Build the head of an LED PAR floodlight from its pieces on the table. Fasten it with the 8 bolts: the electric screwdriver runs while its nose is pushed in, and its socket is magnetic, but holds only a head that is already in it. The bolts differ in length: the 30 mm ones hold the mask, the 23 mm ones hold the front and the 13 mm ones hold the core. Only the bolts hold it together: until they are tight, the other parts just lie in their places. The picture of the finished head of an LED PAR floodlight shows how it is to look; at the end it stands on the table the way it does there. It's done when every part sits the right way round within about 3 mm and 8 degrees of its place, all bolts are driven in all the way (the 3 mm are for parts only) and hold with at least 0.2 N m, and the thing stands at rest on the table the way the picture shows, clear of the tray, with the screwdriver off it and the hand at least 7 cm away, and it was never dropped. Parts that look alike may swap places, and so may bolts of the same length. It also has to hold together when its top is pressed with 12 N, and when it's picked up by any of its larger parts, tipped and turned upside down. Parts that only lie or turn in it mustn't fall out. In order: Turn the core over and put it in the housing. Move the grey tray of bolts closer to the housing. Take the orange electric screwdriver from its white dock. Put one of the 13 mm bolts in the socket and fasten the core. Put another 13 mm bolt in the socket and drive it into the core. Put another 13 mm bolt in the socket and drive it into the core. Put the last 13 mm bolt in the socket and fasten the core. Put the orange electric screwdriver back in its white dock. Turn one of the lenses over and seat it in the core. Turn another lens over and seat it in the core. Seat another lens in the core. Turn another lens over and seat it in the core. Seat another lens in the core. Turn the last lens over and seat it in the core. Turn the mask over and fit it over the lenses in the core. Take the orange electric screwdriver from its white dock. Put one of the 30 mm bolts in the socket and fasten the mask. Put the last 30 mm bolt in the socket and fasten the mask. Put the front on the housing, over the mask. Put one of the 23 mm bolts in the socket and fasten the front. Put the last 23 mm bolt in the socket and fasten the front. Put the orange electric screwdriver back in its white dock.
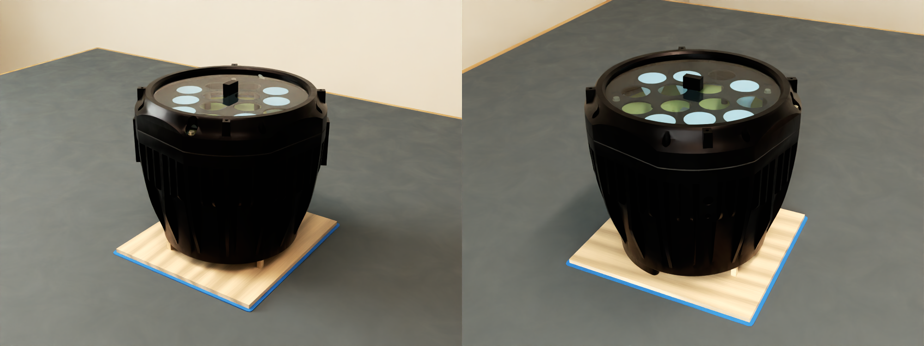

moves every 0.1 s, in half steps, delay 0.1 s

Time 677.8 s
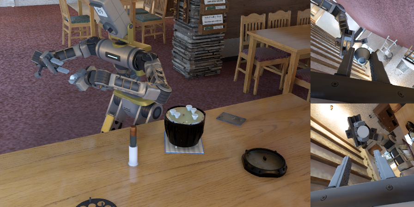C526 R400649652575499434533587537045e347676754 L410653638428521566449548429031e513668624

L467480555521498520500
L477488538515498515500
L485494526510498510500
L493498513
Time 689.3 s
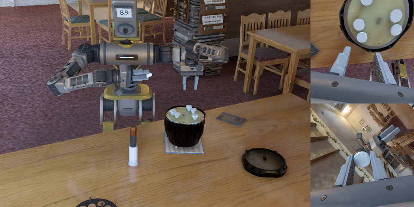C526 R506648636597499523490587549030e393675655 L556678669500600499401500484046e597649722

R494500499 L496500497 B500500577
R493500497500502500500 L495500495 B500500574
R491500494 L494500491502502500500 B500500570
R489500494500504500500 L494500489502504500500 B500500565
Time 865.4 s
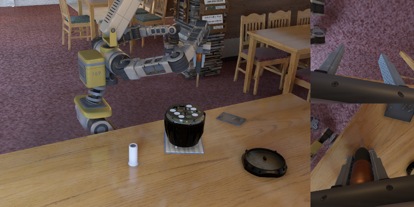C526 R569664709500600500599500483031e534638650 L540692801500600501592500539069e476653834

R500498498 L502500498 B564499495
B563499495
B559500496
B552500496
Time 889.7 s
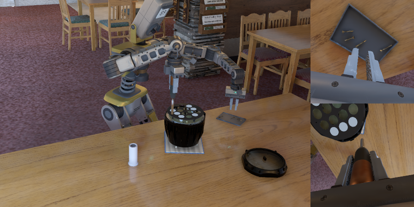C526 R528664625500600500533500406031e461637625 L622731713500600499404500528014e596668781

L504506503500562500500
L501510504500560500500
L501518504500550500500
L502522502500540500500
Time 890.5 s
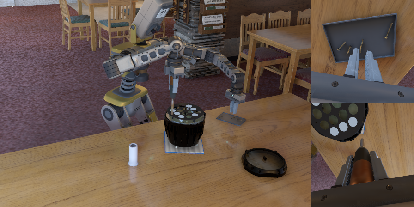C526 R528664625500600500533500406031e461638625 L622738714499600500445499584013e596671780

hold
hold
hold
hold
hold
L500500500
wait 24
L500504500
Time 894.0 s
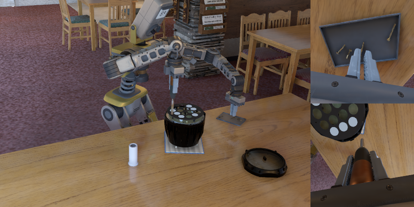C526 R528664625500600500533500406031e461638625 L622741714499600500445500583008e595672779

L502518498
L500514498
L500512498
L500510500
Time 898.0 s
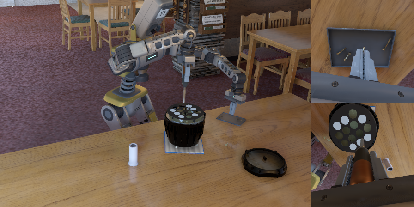C526 R544655641499600500517500402031e476623633 L619735710489599495427495568002e595672778

R569478568500520500500 L468478474497444528500
R568480570498520500500 L468478474498444530500e499500496
R568486570500520498500 L468478474502444531500
R568492570500520498500 L468478474504446533500
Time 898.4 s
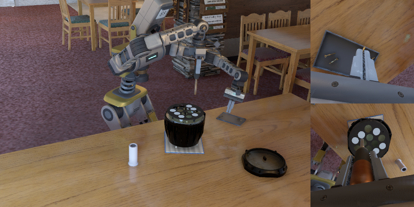C526 R561650658500600500500500400031e495617647 L612730704472594484407476527002e595673777

R564500563500518500500 L470478476506448536500
R555504555500516500500 L474478475507448536500
R541508540500512498500e538504546 L472476474509450536500
R531510528500508498500 L468474474511452539500e499504494
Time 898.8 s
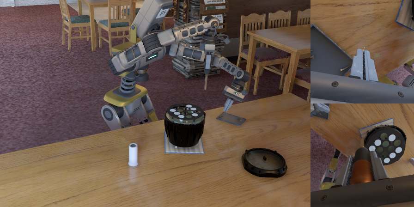C526 R573651670500600500488500401031e505617656 L606726699458587475411455493002e595674776

R519508518 L468474474515452541500
R509508508500502500500 L471474472517454542500
R502506500 L470476474517456542500
L470474476518458544500
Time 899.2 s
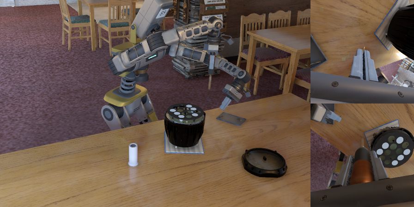C526 R577653674500600500484500401031e509618660 L599720692442574465441432456002e594676774

L472472478520460546500
L470474476522464547500
L470476474522466547500e498508491
L473476472523468549500
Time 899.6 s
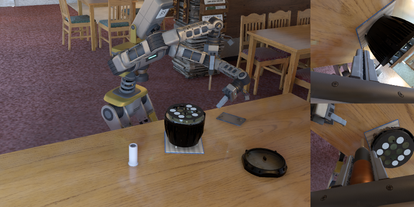C526 R577653674500600500484500401031e509618660 L593715688432560458477428435002e593678773

L474474475525470550500
R500500500 L472474476527472552500
L472472476527474552500
L472470476527478552500
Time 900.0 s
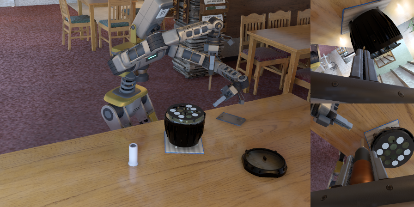C526 R577653674500600500484500401031e509618660 L587709682423541451518441422002e592681771

R500498500 L474470477529482552500e487532492
L474472475528484554500
L478474478525486550500e483538491
L481470482522488543500
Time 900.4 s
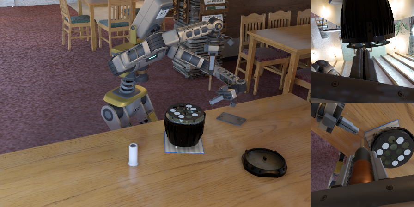C526 R578653674500600500484500401031e509619661 L581703677418521446548472417002e590687769

L484474487518492534500e486526497
L490476488512494523500
L493482493508496514500
L496486497
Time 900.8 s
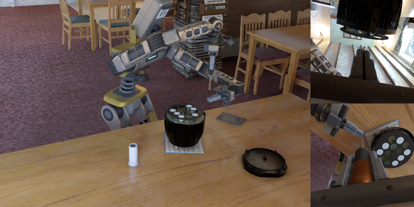C526 R578653674500600500484500401031e509618660 L578697674418507443557497418002e587692768

L500492500500500502500
hold
hold
hold
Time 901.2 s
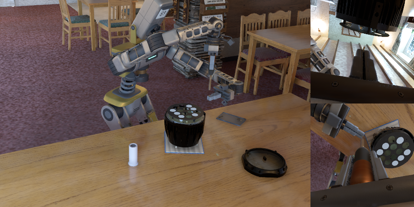C526 R578653674500600500484500401031e509618660 L578695673419506442558500419002e587692768

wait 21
L500498500500500500509
hold
hold
hold
L500500500500500500509
hold
hold
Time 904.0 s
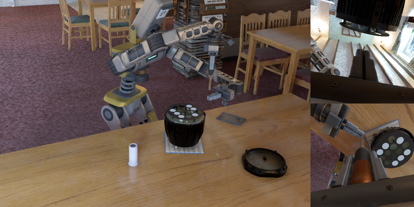C526 R578653674500600500484500401031e509618660 L578695673419506442558500419003e587692768

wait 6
R500502500
R502514500
R502534498
R503540496e497508485
R502526498
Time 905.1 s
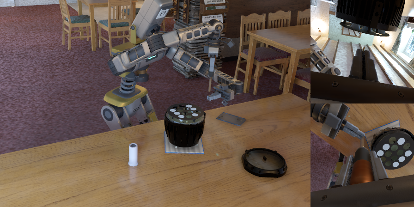C526 R578658674500600500484500401031e509620658 L578695673419506442558500419003e587692768

hold
hold
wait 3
R500500500
hold
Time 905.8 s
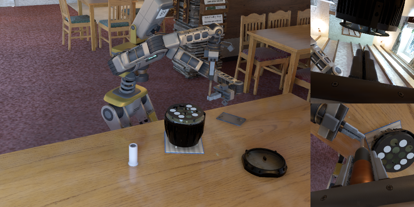C526 R578661673500600500484500401031e509620658 L578695673419506442558500419003e587691768

R498504500
R498504500
R498504500
R500504500
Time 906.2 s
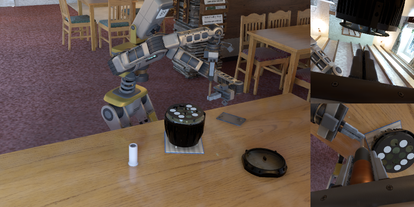C526 R578661673500600500484500401031e509620657 L578695673419506442558500419003e587691768

R500504500500504500500
R500502500500508500500
R500500500500518500500
R500500500500532500500
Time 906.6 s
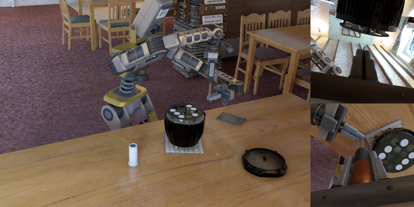C526 R578662673500600500480500402031e509621657 L578695673419506442558500419003e587691768

R500500502500542500500
R500500502500548500500e497490507
R500498502500550500500
R500498500500550500500
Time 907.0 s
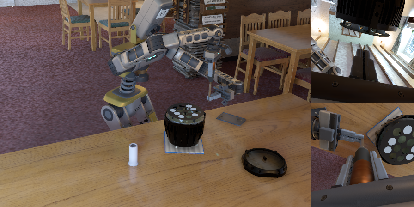C526 R578662673500600500449500414031e508620658 L578695673419506442558500419002e587692768

R500498500500550500500
R500500500500550500500
R500498500500550500500e497490507
R500498500500550500500
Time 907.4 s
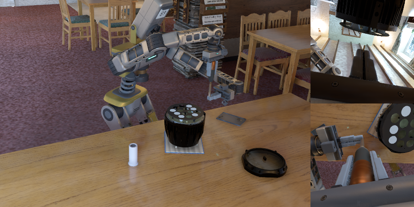C526 R578662673500600500421500439031e508619659 L578695673419506442558500419002e587692768

R500498500500550500500
R500500500500550500500
R500500500500550500500
R500498500500550500500e497490507
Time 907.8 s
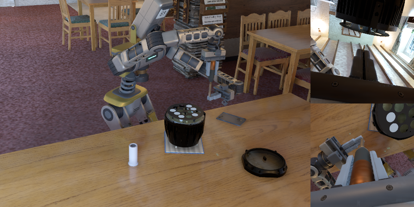C526 R578663673500600500404500472031e508617660 L578695673419506442558500419002e587692768

R500498500500550500500
R500498502500550500500
R500500502500544500500 L498500500500500500497
R500500502500534500500
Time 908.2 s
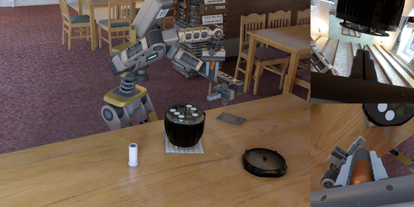C526 R578662674500600500401500513031e507615661 L577695673419506442558500419000e587692768

R500500500500522498500
R500498500500510498500
hold
hold
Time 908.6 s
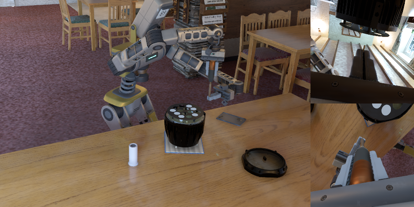C526 R578662674500600500403500523031e507615661 L577695673419506442558500419002e587692768

L500500500500500500509
hold
hold
L500500500500500500509
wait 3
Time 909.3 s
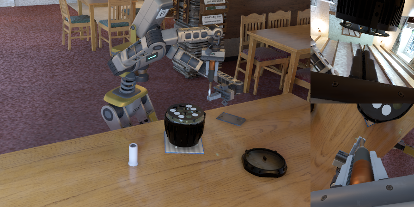C526 R578663674501600500403501523031e507615661 L578695673419506442558500419003e587691768

hold
L498500500500500500514
L498500500500500500507
hold
hold
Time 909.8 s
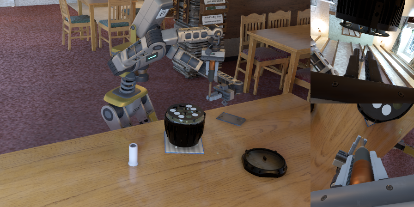C526 R578662674501600500403501523031e507615661 L577695673419506442558500419009e587692768

hold
hold
hold
hold
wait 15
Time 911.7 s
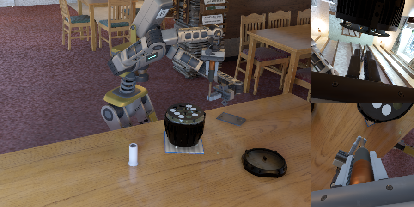C526 R578663674501600500403501523031e507615661 L577695673419506442558500419009e587692768

hold
hold
hold
hold
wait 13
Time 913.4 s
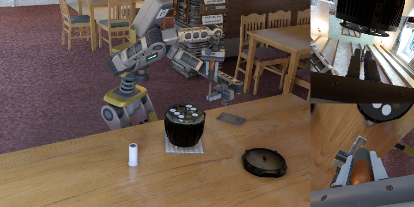C526 R578663674501600500403501523031e507615661 L577695673419506442558500419009e587692768

hold
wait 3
R500496500
R500492500e500494508 L502500500
R500486500 L506500503
